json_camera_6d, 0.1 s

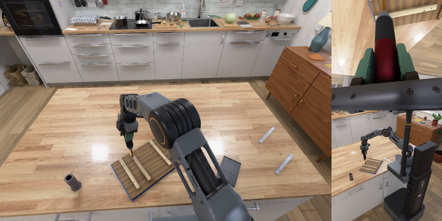R -187 120 769, -20 82 54, 62 53 -57, 35. Base. Camera 829, 0 -73 -68
{"arm": {"position": [-0.187, 0.120, 0.769], "rotation": [0.757, -0.218, 0.616, 0.621, 0.533, -0.575], "gripper": 0.035}, "base": [0.000, 0.000, 0.000]}

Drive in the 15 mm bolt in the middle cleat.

{"arm": {"position": [-0.188, 0.121, 0.769], "rotation": [0.757, -0.218, 0.616, 0.621, 0.533, -0.574], "gripper": 0.025}, "base": [0.000, 0.000, 0.000]}
